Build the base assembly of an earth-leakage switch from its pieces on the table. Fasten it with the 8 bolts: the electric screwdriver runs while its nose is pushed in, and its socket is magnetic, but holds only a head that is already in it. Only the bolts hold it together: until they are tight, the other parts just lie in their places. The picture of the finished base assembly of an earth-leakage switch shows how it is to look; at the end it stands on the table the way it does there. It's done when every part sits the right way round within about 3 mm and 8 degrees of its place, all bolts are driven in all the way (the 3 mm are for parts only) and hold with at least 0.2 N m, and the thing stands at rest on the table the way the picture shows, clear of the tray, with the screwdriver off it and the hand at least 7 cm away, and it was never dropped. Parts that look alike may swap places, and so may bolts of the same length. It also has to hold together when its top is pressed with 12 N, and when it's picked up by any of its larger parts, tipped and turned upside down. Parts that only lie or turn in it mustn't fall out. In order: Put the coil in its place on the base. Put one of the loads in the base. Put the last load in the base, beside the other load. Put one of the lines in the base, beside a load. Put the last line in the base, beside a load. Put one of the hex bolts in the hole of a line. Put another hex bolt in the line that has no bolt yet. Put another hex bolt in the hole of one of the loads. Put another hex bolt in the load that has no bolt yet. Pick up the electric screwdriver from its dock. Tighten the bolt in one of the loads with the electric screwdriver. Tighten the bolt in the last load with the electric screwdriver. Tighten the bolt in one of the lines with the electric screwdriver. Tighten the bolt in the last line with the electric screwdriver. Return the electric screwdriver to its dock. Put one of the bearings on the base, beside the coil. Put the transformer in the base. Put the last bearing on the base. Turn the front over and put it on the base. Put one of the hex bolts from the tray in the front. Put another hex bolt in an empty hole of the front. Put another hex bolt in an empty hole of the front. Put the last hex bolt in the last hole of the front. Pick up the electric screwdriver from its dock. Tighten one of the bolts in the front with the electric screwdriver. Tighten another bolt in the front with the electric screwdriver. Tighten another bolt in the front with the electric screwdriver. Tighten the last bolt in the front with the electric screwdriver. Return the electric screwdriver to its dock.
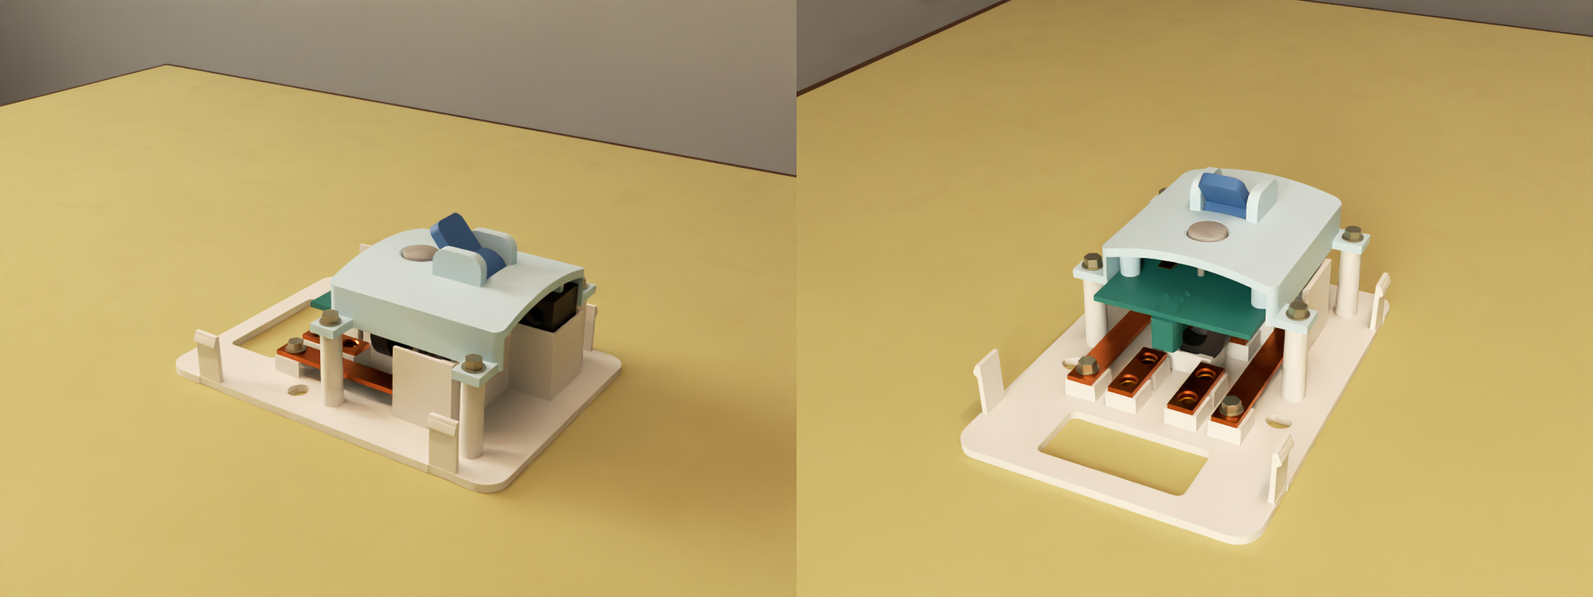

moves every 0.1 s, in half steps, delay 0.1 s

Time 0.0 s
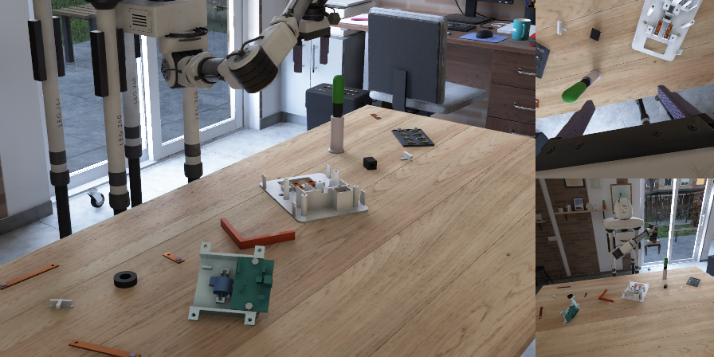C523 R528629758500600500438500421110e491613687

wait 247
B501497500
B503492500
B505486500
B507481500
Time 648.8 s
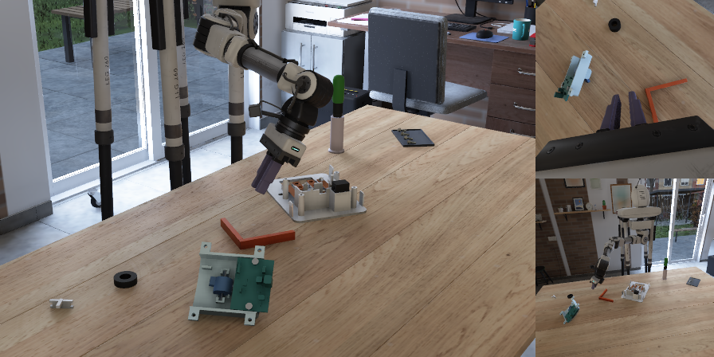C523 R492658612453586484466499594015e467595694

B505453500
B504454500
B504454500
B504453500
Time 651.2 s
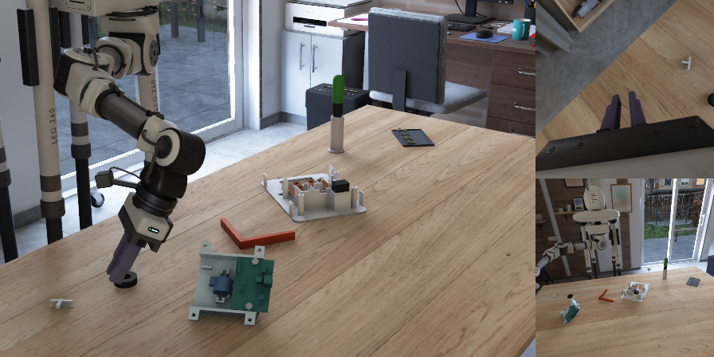C523 R434658520453587484466499594015e408595601

B502477501
B502479500
B502481500
B502483500
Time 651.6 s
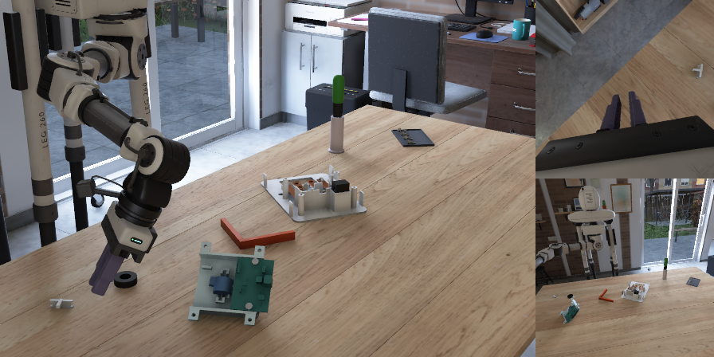C523 R430658513453586483466499594015e405595595

B501484500
B501486500
B501489500
B501492500
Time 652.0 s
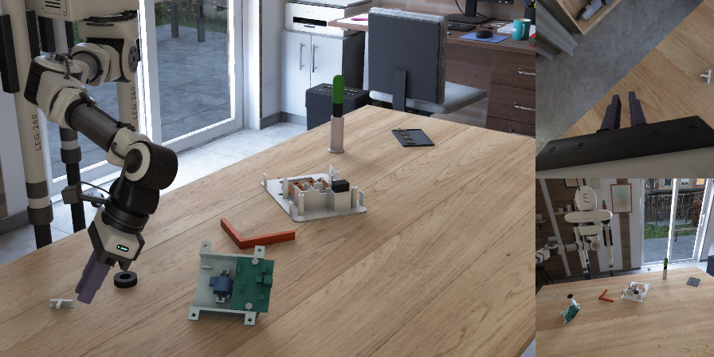C523 R426658507453587483466499594015e401595589

B501493500
B500495500
hold
hold
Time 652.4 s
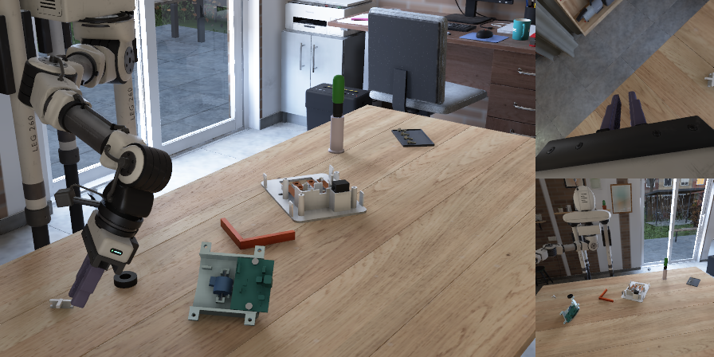C523 R424658505453587483466499594015e399595587

hold
hold
hold
hold
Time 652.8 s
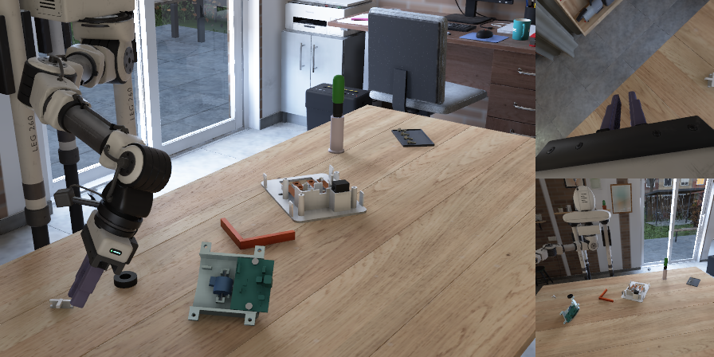C523 R424658505453586483466499594015e399595587

hold
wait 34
R500502504503498499540
R500506516508496498540
R500512532517492494540
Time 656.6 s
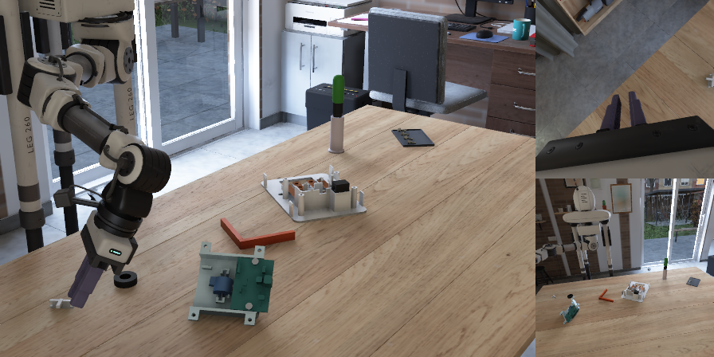C523 R424658505453587484465499594015e399595587

R501518551529486489540
R500524569538480485540
R500530581542476483532
R500530588544474479500e450516511
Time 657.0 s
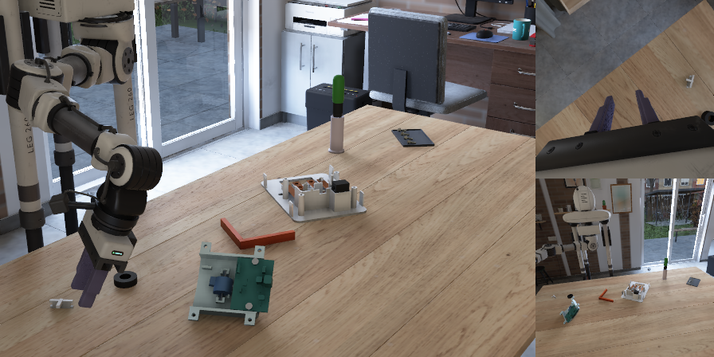C523 R424662516460592497455484588045e392597588

R504530590546474476500
R503528592547474474500
R501524591545474470500
R501526591544474468500e453530514
